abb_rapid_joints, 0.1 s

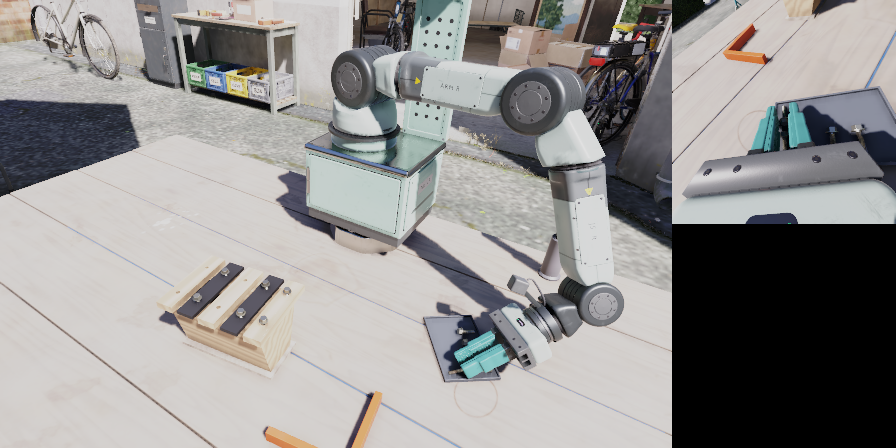R joints -78 79 -7 76 -46 71 -20, 287 350 25, 62 -61 -49, -74 -67 -10, 18. Camera 817 419 596, -72 -45 -53, -55 84 2
MoveAbsJ [-78.0,79.3,-6.6,75.8,-46.4,70.9,-19.7], vmax, fine, tool0;
g_MoveTo 17.6;

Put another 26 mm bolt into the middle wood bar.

g_MoveTo 0.0;
